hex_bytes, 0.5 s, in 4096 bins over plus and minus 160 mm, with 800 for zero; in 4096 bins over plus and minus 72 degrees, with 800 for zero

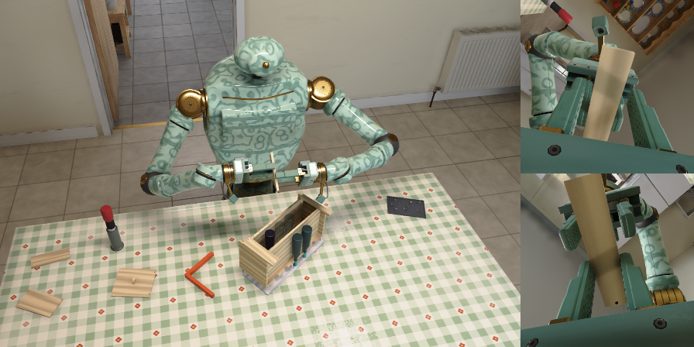R 44 968 1104, 99 -1 17, -7 86 51, 27. L 68 985 1077, -98 0 -18, 9 -86 -50, 44. Base. Camera 1318, 1 67 74, 100 -1 0

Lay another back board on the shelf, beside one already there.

94B82F7ED705881726FFF80A7F2685800800800992800800800
